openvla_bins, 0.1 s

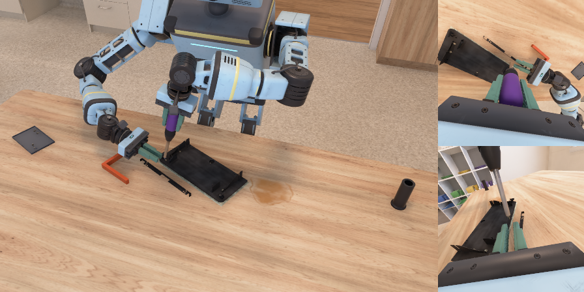R -211 36 1289, 85 49 -17, -47 58 -67, 12. L -144 -67 1160, -24 66 71, -92 -39 5, 34. Base. Camera 942, 1 -76 -65

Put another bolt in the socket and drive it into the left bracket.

128 128 128 128 128 128 27 139 129 120 125 131 125 59 128 128 128
